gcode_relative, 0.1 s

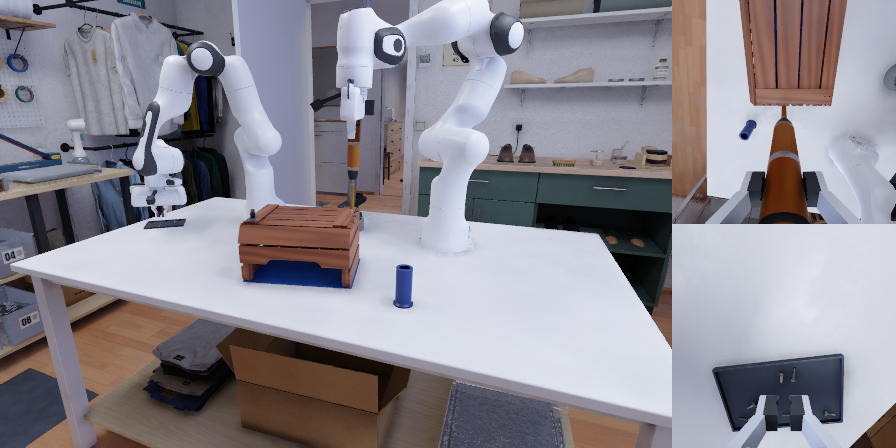R 241 -710 54, 9 6 -99, 49 -87 -1, 9. L 399 157 392, 2 -2 -100, -97 -23 -1, 31. Camera 1372 523 468, -88 -38 -29, -39 92 -1

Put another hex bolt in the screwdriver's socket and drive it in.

T1 G91 G1 X-3.6 Y-1.0 Z-4.6 A-0.6 B1.0 C-1.0 S9.6
T2 G91 G1 X0.0 Y-0.1 Z0.0 A0.0 B0.0 C0.0 S0.0
